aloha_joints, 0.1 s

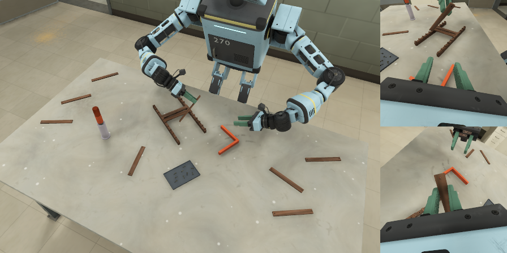R joints 75 39 -58 101 106 -58 92, 479 -46 167, -7 85 -52, 80 36 48, 20. L joints 84 60 -79 93 -35 53 -106, 489 197 140, 1 -91 -41, -97 9 -24, 46. Torso joints 429. Base. Camera 1371 359 1118, -58 -28 -76, -43 90 0
[1.468, 1.048, -1.384, 1.622, -0.612, 0.928, -1.847, 0.42, 1.312, 0.687, -1.021, 1.756, 1.852, -1.013, 1.605, 0.18, 0.429, 0.000, 0.000, 0.000]

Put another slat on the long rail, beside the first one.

[1.563, 1.131, -1.471, 1.616, -0.702, 0.995, -1.718, 0.42, 1.423, 0.676, -1.126, 1.758, 1.743, -1.102, 1.696, 0.00, 0.429, 0.000, 0.000, 0.000]
